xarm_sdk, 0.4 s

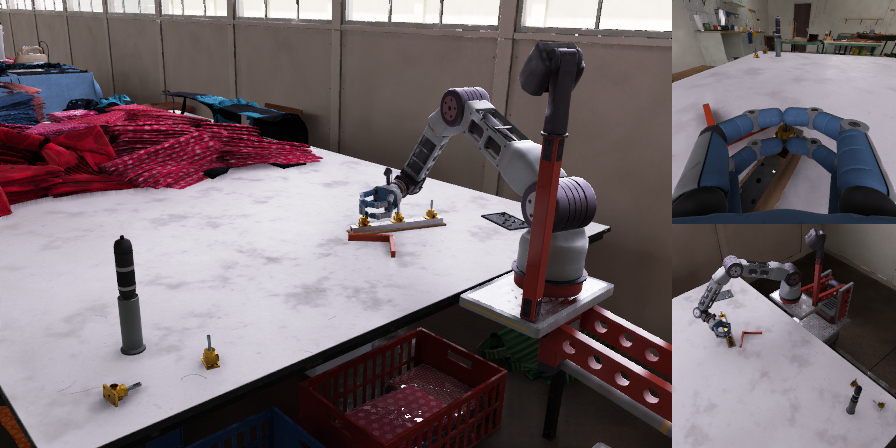R 892 55 68, -18 96 -19, 98 19 4, 0, tips 18 -8 130, 18 7 130, -18 10 131, -18 -10 131. Base. Camera -363 1299 635, 70 -63 -33, -66 -75 2
arm.set_servo_cartesian([891.6, 54.8, 68.0, 167.4, -78.7, 113.5])
arm.set_gripper_position(0)
arm.move_thumb(18.1, -7.8, 130.3)
arm.move_index(18.4, 7.0, 129.8)
arm.move_middle(-18.4, 9.9, 130.6)
arm.move_ring(-18.4, -9.9, 130.6)
base.move(0.0, 0.0, 0.0)

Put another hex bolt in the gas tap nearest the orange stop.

arm.set_servo_cartesian([893.1, 56.0, 68.0, 169.3, -75.6, 109.7])
arm.move_thumb(18.1, -7.1, 130.6)
arm.move_index(18.4, 6.8, 129.7)
arm.move_middle(-18.4, 8.4, 130.1)
arm.move_ring(-18.4, -8.5, 130.1)
base.move(0.0, 0.1, 0.0)
